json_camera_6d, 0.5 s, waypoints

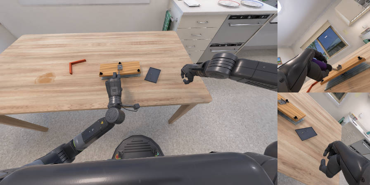R 259 -72 542, -1 54 84, -6 -84 54, 2, tips 18 34 107, 18 60 108, 7 43 74, -10 40 66, -21 39 60. L -121 -74 552, -13 -45 88, 6 89 46, 22, tips 15 -27 124, 24 -63 125, 6 -66 124, -10 -43 56, -22 -42 50. Base. Head -3 53. Camera 561, 0 -54 -84
{"right": {"position": [0.259, -0.072, 0.542], "rotation": [-0.998, 0.048, -0.041, -0.063, -0.841, 0.537], "gripper": 0.002, "thumb": [0.018, 0.034, 0.107], "index": [0.018, 0.060, 0.108], "middle": [0.007, 0.043, 0.074], "ring": [-0.010, 0.040, 0.066], "little": [-0.021, 0.039, 0.060]}, "left": {"position": [-0.121, -0.074, 0.552], "rotation": [0.990, -0.109, 0.090, 0.055, 0.886, 0.459], "gripper": 0.022, "thumb": [0.015, -0.027, 0.124], "index": [0.024, -0.063, 0.125], "middle": [0.006, -0.066, 0.124], "ring": [-0.010, -0.043, 0.056], "little": [-0.022, -0.042, 0.050]}, "base": [0.000, 0.000, 0.000], "head": [-0.059, 0.922]}

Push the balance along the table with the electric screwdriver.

{"right": {"position": [0.259, -0.072, 0.542], "rotation": [-0.998, 0.048, -0.040, -0.062, -0.840, 0.538], "gripper": 0.003, "thumb": [0.018, 0.034, 0.106], "index": [0.018, 0.061, 0.108], "middle": [0.007, 0.043, 0.073], "ring": [-0.010, 0.040, 0.066], "little": [-0.021, 0.039, 0.060]}, "left": {"position": [-0.123, -0.082, 0.559], "rotation": [0.990, -0.109, 0.090, 0.056, 0.886, 0.460], "gripper": 0.007, "thumb": [0.016, -0.049, 0.117], "index": [0.022, -0.055, 0.122], "middle": [0.006, -0.055, 0.120], "ring": [-0.010, -0.043, 0.056], "little": [-0.022, -0.042, 0.050]}, "base": [0.000, 0.000, 0.000], "head": [-0.059, 0.922]}
